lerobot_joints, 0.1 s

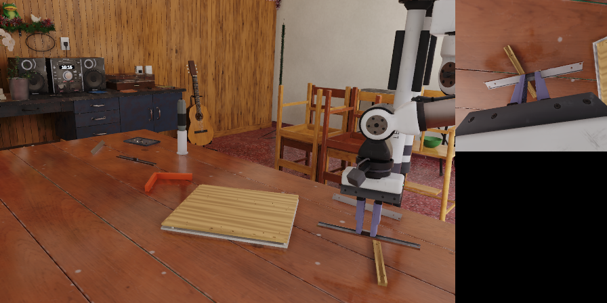R joints -41 94 105 128 -84 -76 -90, 589 -132 82, 0 1 -100, 5 -100 -1, 17. Torso joints 664. Base. Camera 1346 -8 439, -82 -50 -27, -53 85 2
{"j1.pos": -41.2, "j2.pos": 93.8, "j3.pos": 105.2, "j4.pos": 127.6, "j5.pos": -83.6, "j6.pos": -76.0, "j7.pos": -89.7, "grip.pos": 15, "t1.pos": 663.9, "forward.pos": 0.0, "left.pos": 0.0, "turn_left.pos": 0.0}

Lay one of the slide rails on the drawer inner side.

{"j1.pos": -32.6, "j2.pos": 94.6, "j3.pos": 103.5, "j4.pos": 125.5, "j5.pos": -85.7, "j6.pos": -76.2, "j7.pos": -79.9, "grip.pos": 10, "t1.pos": 653.1, "forward.pos": 0.0, "left.pos": 0.0, "turn_left.pos": 0.0}
